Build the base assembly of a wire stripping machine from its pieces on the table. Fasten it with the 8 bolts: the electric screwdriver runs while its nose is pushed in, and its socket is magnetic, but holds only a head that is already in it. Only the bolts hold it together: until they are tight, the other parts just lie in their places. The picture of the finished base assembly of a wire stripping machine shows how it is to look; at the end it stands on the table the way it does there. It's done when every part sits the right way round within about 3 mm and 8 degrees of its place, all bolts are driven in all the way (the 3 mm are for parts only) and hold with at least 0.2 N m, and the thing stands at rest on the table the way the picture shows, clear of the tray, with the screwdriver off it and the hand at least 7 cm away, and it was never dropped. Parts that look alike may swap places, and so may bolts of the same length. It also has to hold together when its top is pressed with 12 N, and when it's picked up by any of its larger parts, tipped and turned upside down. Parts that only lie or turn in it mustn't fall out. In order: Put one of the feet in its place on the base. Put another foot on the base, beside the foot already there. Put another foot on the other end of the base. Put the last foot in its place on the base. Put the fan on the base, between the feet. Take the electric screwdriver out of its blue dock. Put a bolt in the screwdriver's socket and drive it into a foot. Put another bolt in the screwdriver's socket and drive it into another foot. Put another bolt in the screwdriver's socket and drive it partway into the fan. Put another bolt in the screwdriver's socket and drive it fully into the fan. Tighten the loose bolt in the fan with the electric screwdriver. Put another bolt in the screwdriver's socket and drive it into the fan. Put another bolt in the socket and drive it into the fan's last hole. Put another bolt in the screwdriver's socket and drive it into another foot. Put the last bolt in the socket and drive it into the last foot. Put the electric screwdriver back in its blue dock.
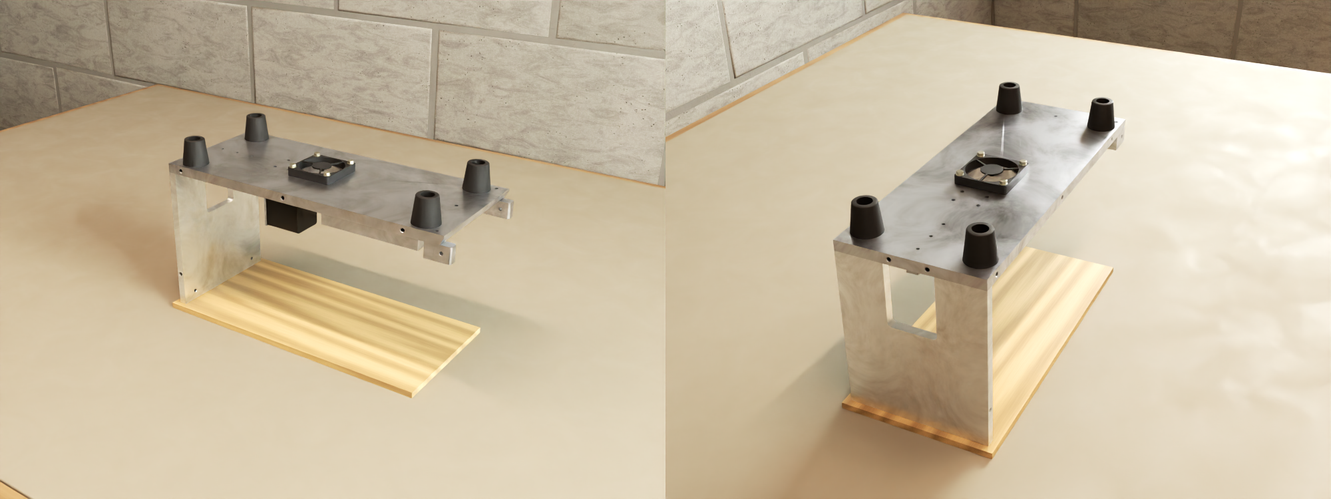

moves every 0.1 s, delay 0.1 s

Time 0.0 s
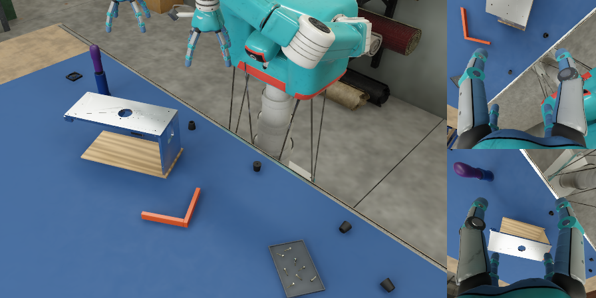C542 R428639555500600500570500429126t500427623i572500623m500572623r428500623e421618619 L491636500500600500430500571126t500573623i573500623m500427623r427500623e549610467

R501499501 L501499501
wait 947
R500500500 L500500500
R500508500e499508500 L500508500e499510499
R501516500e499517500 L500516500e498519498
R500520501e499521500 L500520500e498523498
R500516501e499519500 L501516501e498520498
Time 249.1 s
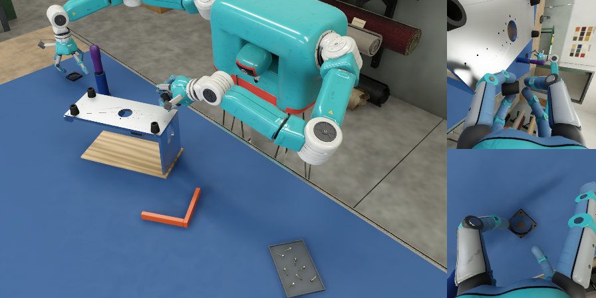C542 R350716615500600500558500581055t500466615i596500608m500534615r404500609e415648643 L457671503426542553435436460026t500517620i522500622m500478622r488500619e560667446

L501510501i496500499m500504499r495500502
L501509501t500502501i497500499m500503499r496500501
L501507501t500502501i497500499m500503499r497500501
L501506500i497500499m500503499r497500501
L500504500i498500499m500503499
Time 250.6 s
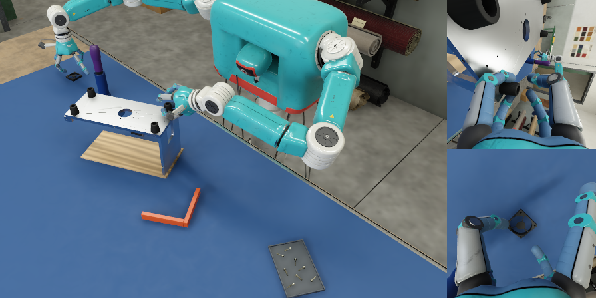C542 R350716615500600500558500581055t500466615i596500608m500534615r404500609e415648643 L459678502426542552435436460032t500522622i523500622m500477622r480500621e563670446

L501499500
L501499500t500501501i499500500m500501500r498500501
Lt500503501i502500500m500498500r496500501
L501497500t500504501i504500501m500496501r495500502
Lt500505501i506500501m500494501r493500501
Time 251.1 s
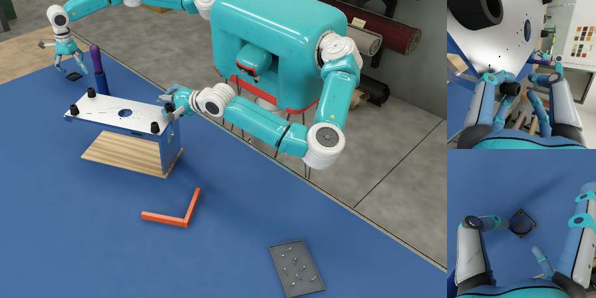C542 R350716615500600500558500581055t500466615i596500608m500534615r404500609e415648643 L459678502426542553435436460035t500524623i524500622m500476623r477500623e563670446

L500496501t500507501i508500501m500492501r491500501
L500495501t500506500r493500500
L501495501i506500500m500496500
L501494501i502500500
L501491501
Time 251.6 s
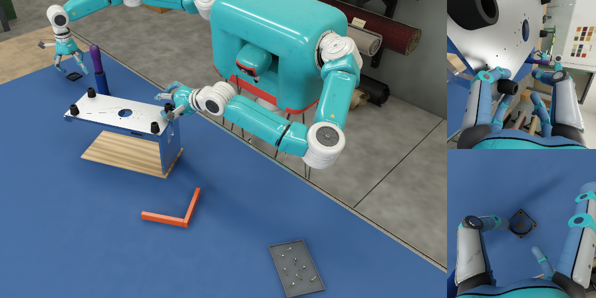C542 R350716615500600500558500581055t500466615i596500608m500534615r404500609e415648643 L459677502426542553435436460050t500532623i532500623m500469623r468500623e563670446

L501488500
L501483500
L501480500
L501482501
L501486501
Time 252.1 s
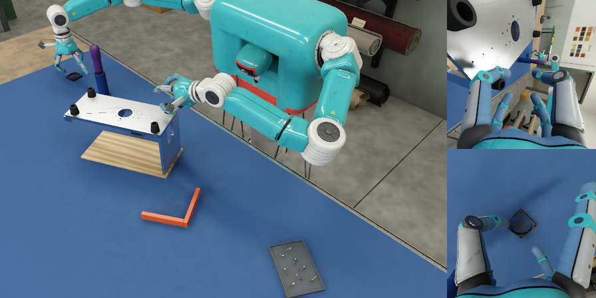C542 R350716615500600500558500581055t500466615i596500608m500534615r404500609e415648643 L459669502426542552435436460050t500532623i532500623m500468623r468500623e562665445

L500492501
hold
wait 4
Lt500505502i508500502m500495502r492500502
Lt500518504i521500503m500482504r479500503
Lt500528503i547500496m500469502r453500496
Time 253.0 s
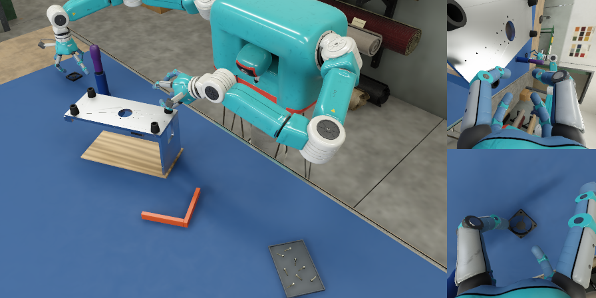C542 R350716615500600500558500581055t500466615i596500608m500534615r404500609e415648643 L459667502426542553435436460056t500535624i536500624m500466625r464500624e561664445

Lt500532499i554500486m500466498r447500486
Lt500521497i537500487m500475496r464500487
Lt500514496i516500491r484500491
Li508500494r489500492
Lt500503499i507500494
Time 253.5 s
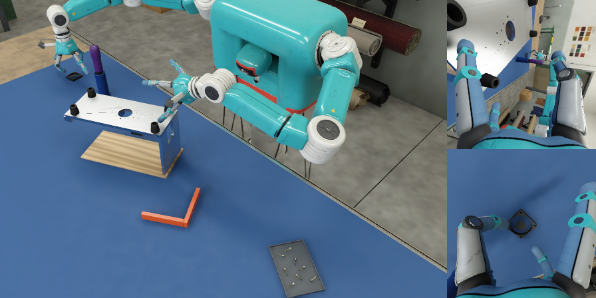C542 R350716615500600500558500581055t500466615i596500608m500534615r404500609e415648643 L459667502426542553435436460126t500571624i589500614m500428624r411500614e561664445

hold
hold
Li503500497
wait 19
Li503500497
hold
hold
hold
hold
hold
hold
hold
hold
hold
hold
hold
hold
hold
hold
hold
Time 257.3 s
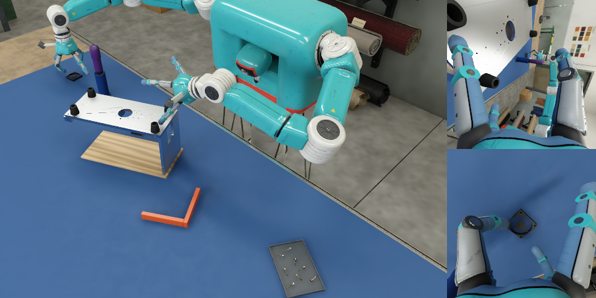C542 R350716615500600500558500581055t500466615i596500608m500534615r404500609e415648643 L459667502426542553435436460126t500573623i595500610m500428623r404500609e561664445

hold
hold
hold
hold
hold
hold
hold
hold
hold
hold
hold
hold
hold
hold
hold
hold
hold
hold
hold
hold
hold
hold
hold
hold
hold
hold
hold
hold
hold
hold
hold
hold
hold
hold
hold
hold
hold
hold
hold
hold
Li501500499
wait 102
R501499500 L503497498500500499500
R500501500 L506494493500499498500
R500503500 L511492485502498496500t500492500i501500499m500507500
R501507500 L517493476504496491500t500488500m500512500
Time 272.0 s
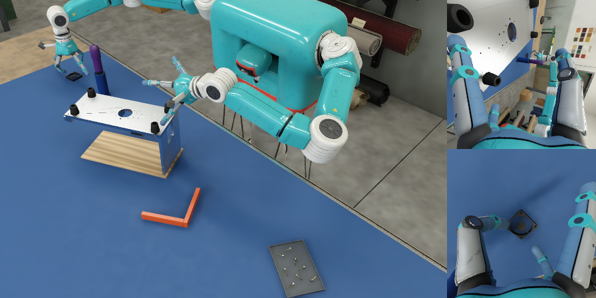C542 R350717615500600500558500581055t500466615i596500608m500534615r404500609e415649643 L461666499427544552433439458126t500571624i595500610m500429624r404500609e564663443

R502510500 L523496468504494487500t500489499
R501512500 L527500463505492485500t500491499m500510499
R501511500 L529504461506491483500t500494500m500510500
R501509500 L527507460506490483500t500495500m500511500
R501507501 L526509461505489483500t500495500m500511500
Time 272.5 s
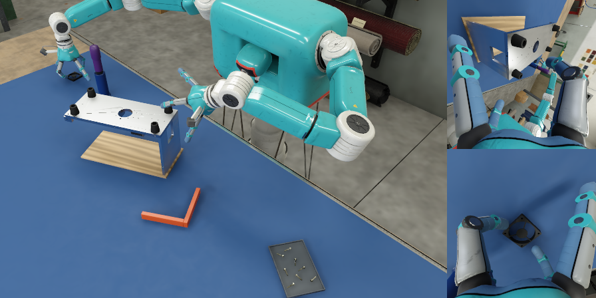C542 R350724614500600500558500581055t500466615i596500608m500534615r404500609e415652642 L475668478434559546427464442096t500556623i595500610m500447624r404500609e579656440

R500505501 L526510463505489483500t500494500m500511499
R500502501 L526509462505489484500t500493500m500511495
R500501501 L526509462504488484500t500492500m500512492
L527509462503487484500t500492499m500513489
Rt500499500 L527509463503487484500t500492497m500512492
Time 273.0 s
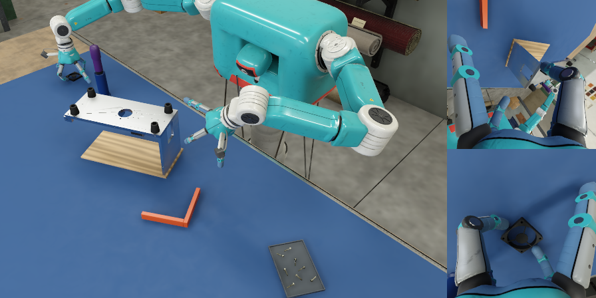C542 R350726615500600500558500581055t500466615i596500608m500534615r404500609e415653641 L490675456445575538436492424066t500545623i595500610m500466616r404500609e589651439

L527511463503487485500t500491494m500511495
L526512464502486485500t500489492m500510499
L526513464502485485500t500488491m500513500
Rt500499501 L526514464501485486500t500490494m500512500
L526515464500485486500t500493497m500511500
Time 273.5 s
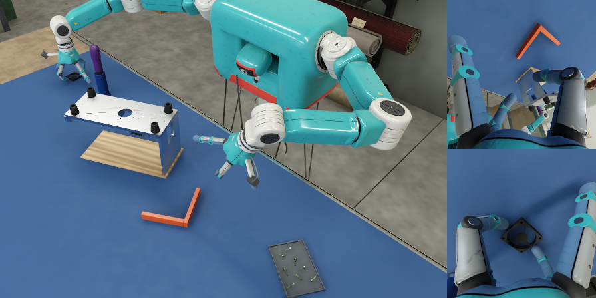C542 R350726615500600500558500581055t500466615i596500608m500534615r404500609e415653641 L504683435459587528459511409032t500528612i595500610m500483612r404500609e595647439

L526515463500485487500t500495499m500506499
L526515463500484487500t500495499m500504499
L526516463499484487500t500494500
L525516464498484488500t500487500
L524516464498483488500t500498499i501500499m500503498
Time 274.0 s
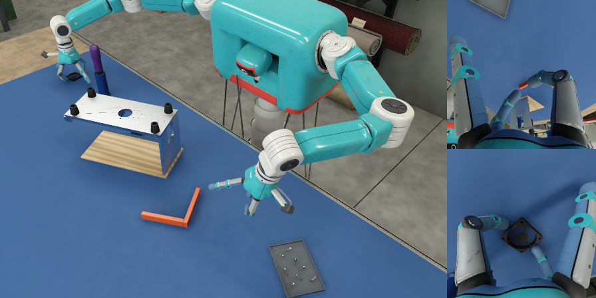C542 R350726615500600500558500581055t500466615i596500608m500534615r404500609e415653641 L519693414475595518492516402015t500518611i595500610m500489611r404500609e596646439

L524517464497483488500t500500499i499500500r502500502
L523519464496483489500t500502499i498500501m500503499r503500502
L523520465496483490500i499500501r503500503
L524520467496483490500t500499500r502500502
L523522468495484490500i501500499r504500503
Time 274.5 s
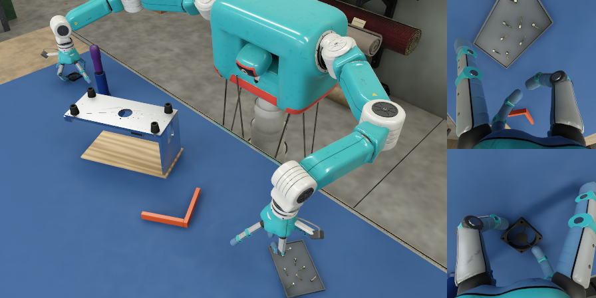C542 R350726615500600500558500581055t500466615i596500608m500534615r404500609e415653641 L532705393491599506527509404011t500517610i591500613m500493610r407500611e591649439

L521524470495486492500r502500502
L517522475496490495500
Rt500498501 L512517484498494497500i499500501r501500501
L506510492i498500502r500500499
L502503497i498500501
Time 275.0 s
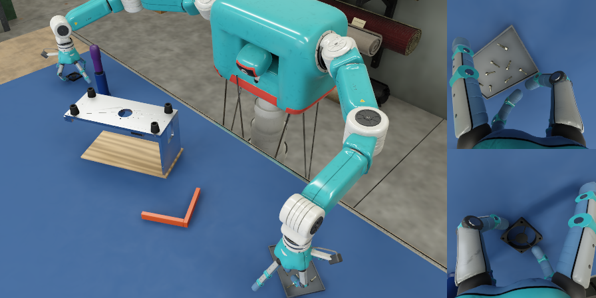C542 R350726615500600500558500581056t500465615i596500608m500534615r404500609e415653641 L540716382500600501543501410011t500517610i591500613m500493610r409500613e584654439

Li501500499
hold
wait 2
Rt500502498m500497497
R501500500t500503499i499500501m500497499
Rt500505498i496500504m500493498r502500501
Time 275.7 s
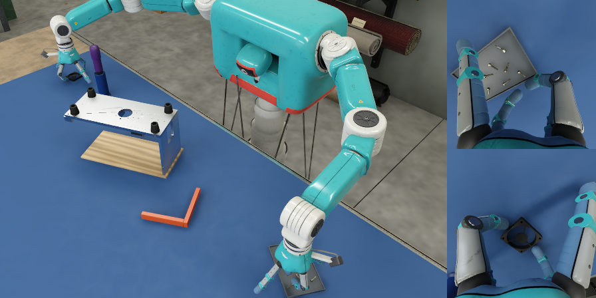C542 R350726615500600500558500581053t500466614i596500608m500533614r404500609e415653641 L540716381500600500543500410011t500517610i589500614m500493610r412500616e583654439

R501499501t500505499i495500504r505500504
Ri495500504r506500505
Rt500502499i495500504r504500503
Rt500502498i495500504m500495496
R500499500t500504497i495500504m500496497 Li502500498
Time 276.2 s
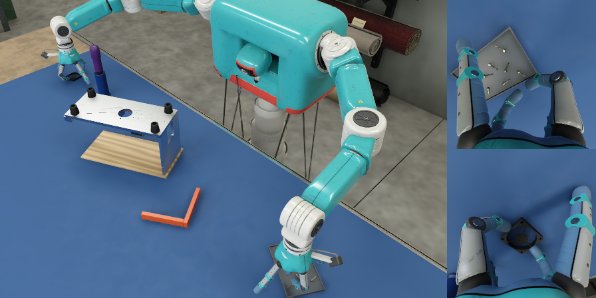C542 R350726615500600500558500581045t500470613i590500613m500529613r411500615e415653641 L540716381500600500543500410011t500517610i589500614m500493610r412500616e583654439

R500500500m500495497
Rt500505498i498500501
hold
Rr501500501
R500501500i495500503
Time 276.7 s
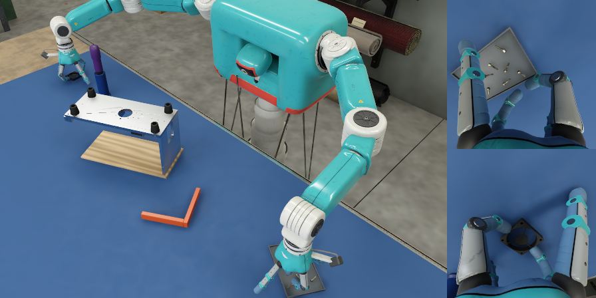C542 R350726615500600500558500581044t500471611i589500614m500528611r412500615e415653641 L540716381500600500543500410011t500517610i588500616m500493610r412500616e583654439

hold
R501500501i494500504
hold
Rr503500502
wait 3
Rr504500503
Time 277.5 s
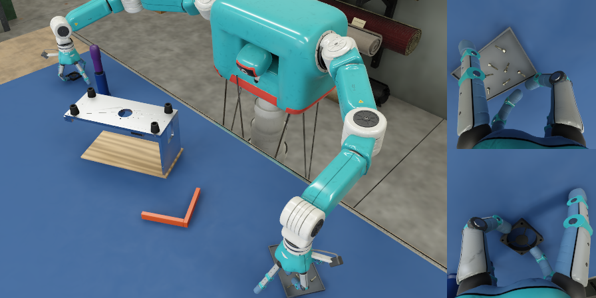C542 R350726615500600500558500581044t500471611i588500615m500529611r411500614e415653641 L540716381500600500543501410011t500517610i588500616m500493610r412500616e583654439

hold
hold
Rr503500502
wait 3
Rr504500503
R501499500
R501497500
R501493500r503500502
R501488500i495500503
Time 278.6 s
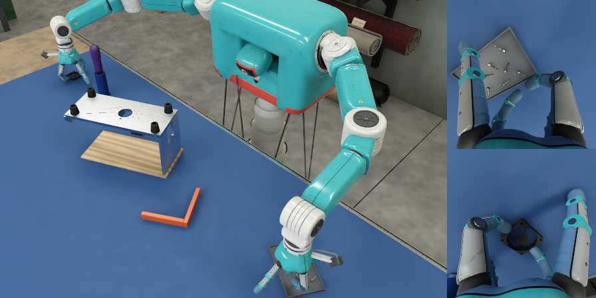C542 R350725615500600500558500581044t500471611i585500617m500529611r413500616e415653642 L540716381500600500543500410011t500517610i588500616m500493610r412500616e583654439

R501479500i496500502
R501472499i497500502r501500501
R502466497500501500500i497500502r502500501
R503461495500502500500r501500501
R506457491500503500500i499500500
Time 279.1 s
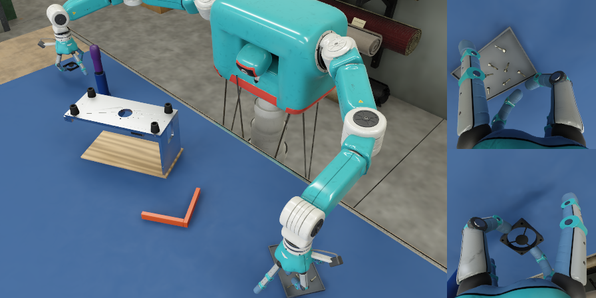C542 R351710613500600500559500580044t500471611i580500620m500529611r415500618e416645644 L540716381500600500543500410011t500517610i588500616m500493610r412500616e583654439

R508455489500505500500
R511456485500507500500r499500499
R514457481500508500500i499500500
R516459479500510500500
R518462477500511499500
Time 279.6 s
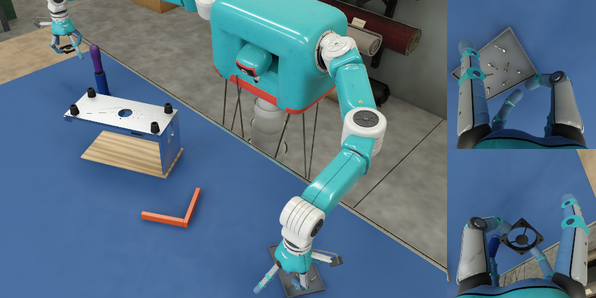C542 R357687604500600500570500571044t500471611i579500620m500529611r417500619e417636645 L540716381500600500543500410011t500517610i588500616m500493610r412500616e583654439

R520465474500511499500
R522468469500511500500
R523471467500511500500
R523473466500511500500
R524475466500512500500
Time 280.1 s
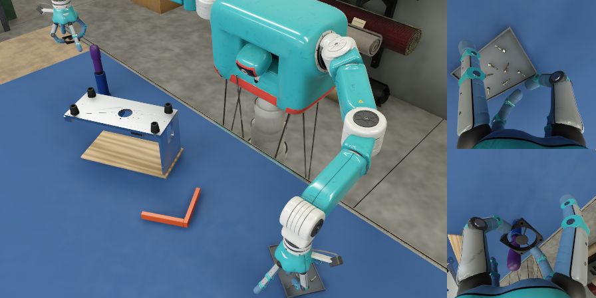C542 R368670586500600501584500555044t500471611i578500620m500529611r417500619e416632639 L540716381500600500543500410011t500517610i588500616m500493610r412500616e583654439

R525478465500512500500
R525481464499511499500e497492480
R526483464499511499500
R527485464500511500500
R527487463500511500500
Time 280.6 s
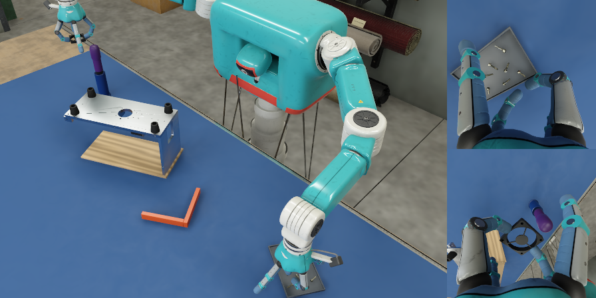C542 R382661566500600500594500535044t500472611i578500620m500529611r417500619e414628628 L540716381500600500543500410011t500517610i588500616m500493610r412500615e584654439

R528490462500512500500e499493473
R528493461500512500500e501489472
R528494462500511500500
R528496463499511500500
R528499463499511500500
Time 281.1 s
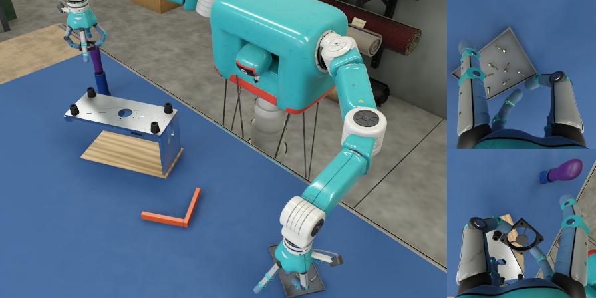C542 R397658544500600500599500514044t500472611i578500620m500529611r417500619e414624612 L540716381500600500543500410011t500517610i588500616m500493610r412500615e583654439

R529500462500511500500
R528502462500511500500
R527503462500511500500
R528507462500512500500
R528510462499512500500
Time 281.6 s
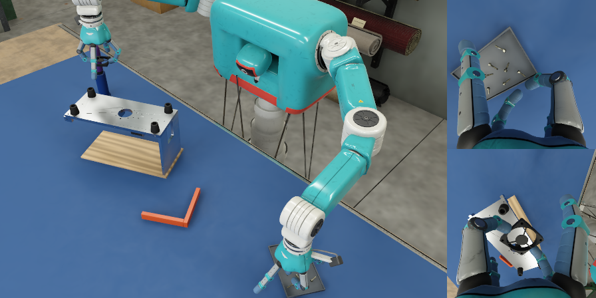C542 R412660523500600501600500492043t500472611i578500620m500528611r417500619e417624592 L540716381500600500543500410011t500517610i588500616m500493610r412500615e583654439

R527514463499511500500
R524518465500510500500
R521522469500509500500
R519525474499508500500
R515524481499506500500
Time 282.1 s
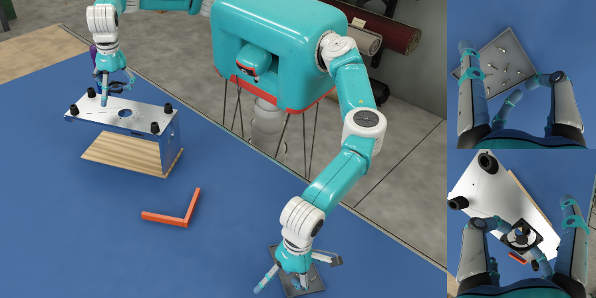C542 R425672504500600500596500473043t500472611i578500620m500528611r417500619e424629575 L540716381500600500543500410011t500517610i588500615m500493610r412500615e584654439

R511521486500504500500
R507515491500502500500
R504510496
R502505499
hold
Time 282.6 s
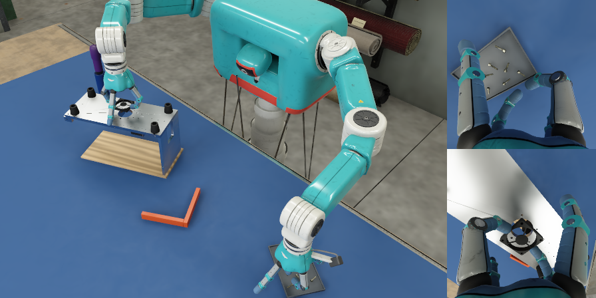C542 R428680499500600500595500470043t500472611i578500620m500528611r417500619e426633571 L540716381500600500543500410011t500517610i588500615m500493610r412500615e584654439

hold
hold
hold
hold
hold
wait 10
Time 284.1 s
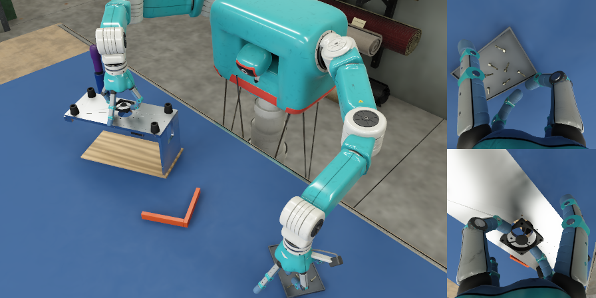C542 R428680499500600500595500470043t500472611i578500620m500528611r417500619e426633571 L540716381500600500543500410011t500517610i588500615m500493610r411500615e583654439

hold
hold
hold
hold
hold
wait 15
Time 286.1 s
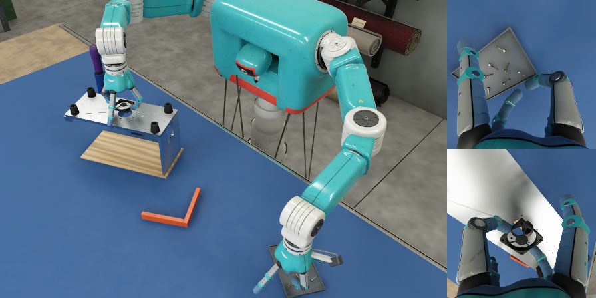C542 R428680499500600500595500470043t500472611i578500620m500528611r417500619e426633571 L540716381500600500543500410011t500517610i589500615m500493610r411500615e583654439

hold
R501500501500501500500
R501502501
R500505500m500494497
R500507500
R501507500
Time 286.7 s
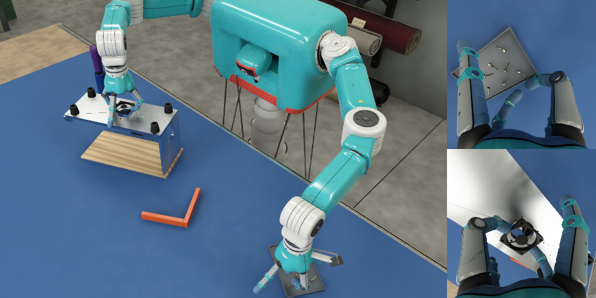C542 R428683499500600500595500469043t500472611i578500620m500528611r417500619e426635571 L540716381500600500543500410011t500517610i589500615m500493610r411500614e583654439

R501506501m500495498
R501504501
R500502500t500503499m500496499
R500501500t500501499m500498499r498500499
Rt500499500m500501500r499500500
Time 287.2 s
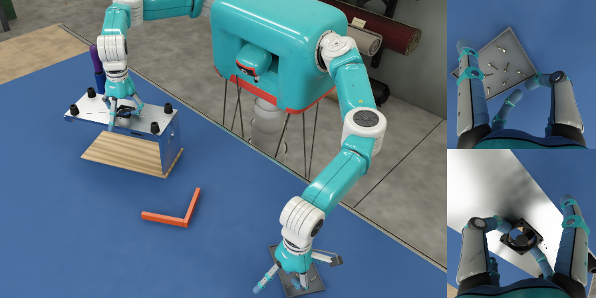C542 R428685499500600500595500469044t500471612i578500620m500529611r417500619e425636571 L540716381500600500543500410011t500517610i589500615m500493610r410500614e583654439

R501499501t500498500m500502500
Rt500498500
R501498501t500497501m500503502r501500500
R501497501t500495502i501500499m500503503r500500501
Rt500496502i502500499m500503503r498500499
Rt500498501m500503502
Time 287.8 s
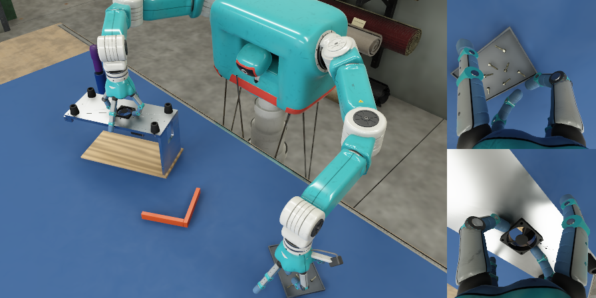C542 R428685499500600500595500469052t500466613i579500620m500532613r417500619e425636571 L540716381500600500543500410011t500517610i589500614m500493610r410500614e583654439

R501498501m500503502
Rt500499501i503500499m500505503r498500499
R500497501t500499502i508500495m500506504r494500496
R500496501i510500494m500506504r492500494
R501493501t500500501i510500493m500506503r494500496
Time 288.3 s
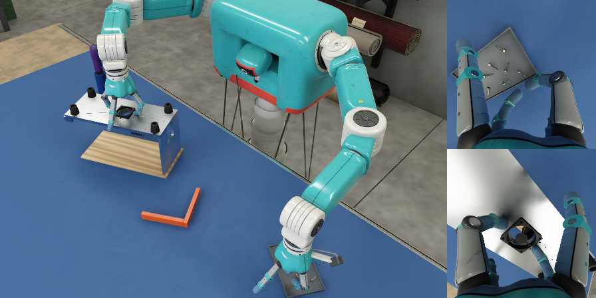C542 R428684499500600500595500469058t500464615i587500616m500536617r412500615e425635571 L540716381500600500543500410011t500517610i589500614m500493610r410500614e583654439

R501489501i508500494m500504502
R500484501t500500501i506500495m500499500r496500497
R500480500m500497498r495500496
R501480500r495500496
R502485501
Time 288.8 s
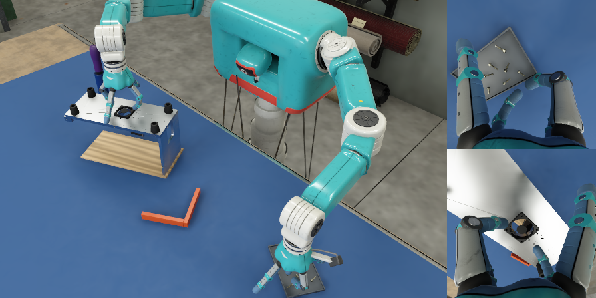C542 R428676499500600500595500469059t500465616i595500609m500537617r406500610e426631571 L540716381500600500543500410011t500517610i590500614m500493610r410500614e583654439

R501491501
Rm500499500
hold
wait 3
Rt500497502i499500501m500503502r501500500
Rt500487506i493500506m500513506r507500505
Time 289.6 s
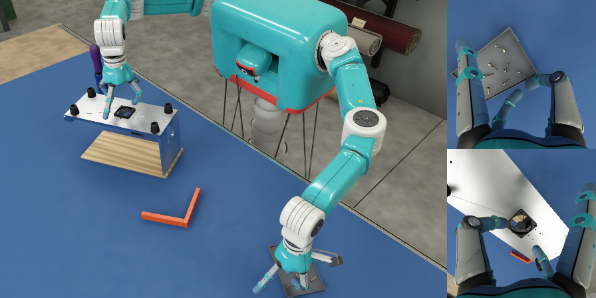C542 R428674499500600500595500469059t500464617i596500609m500536617r405500610e427630571 L540716381500600500543500410011t500517610i590500614m500493610r410500614e583654439

Rt500477508i484500511m500522508r515500510
Rt500471505i480500512m500528505r518500510
Rt500476500i483500509m500524501r513500506
Rm500516499r506500502
Rr501500499
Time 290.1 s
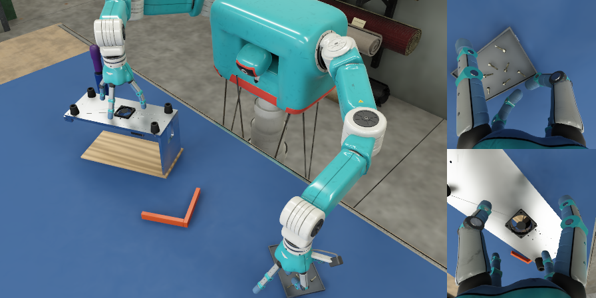C542 R428674499500600500595500469126t500429623i574500622m500570624r429500625e427630571 L540716381500600500543500410011t500517610i590500614m500493610r410500614e583654439

Rt500498500r498500498
Rr497500497
Rr496500497
hold
hold
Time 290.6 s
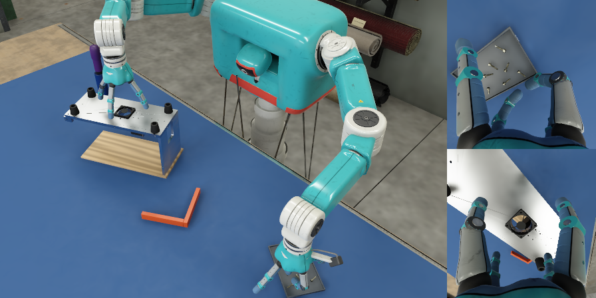C542 R428674499500600500595500469126t500427623i573500623m500573623r429500624e427630571 L540716381500600500543500410011t500517610i590500614m500493610r410500614e583654439

hold
hold
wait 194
R500497502
R499493504500500501500
R497489509t500507500i493500500m500493500r507500500
